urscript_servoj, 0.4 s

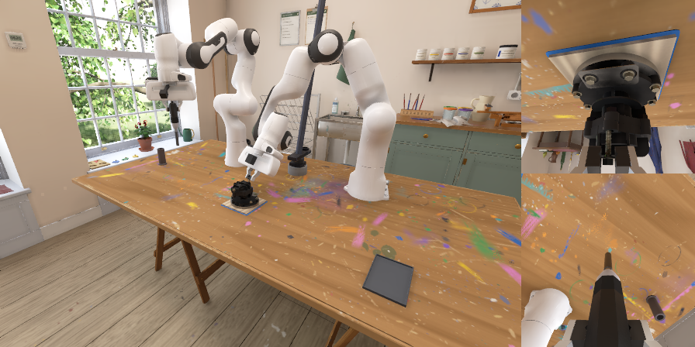R joints 8 -33 -12 147 -7 65 -34, 432 -396 1111, 0 0 -100, 57 -82 0, 30. L joints 77 27 -7 139 74 -25 -20, 384 -24 862, 54 -16 -82, 25 97 -2, 11. Camera 1137 532 1252, -77 -52 -37, -56 83 0
servoj([0.1356, -0.5674, -0.2066, 2.5624, -0.1187, 1.1410, -0.6001]) # right
rq_move(160) # right
servoj([1.3399, 0.4706, -0.1281, 2.4270, 1.2905, -0.4383, -0.3573]) # left
rq_move(221) # left

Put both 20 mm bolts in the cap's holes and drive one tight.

servoj([0.1356, -0.5684, -0.2064, 2.5610, -0.1185, 1.1428, -0.6003]) # right
rq_move(255) # right
servoj([1.3295, 0.4668, -0.1239, 2.4377, 1.2698, -0.4400, -0.3415]) # left
rq_move(255) # left
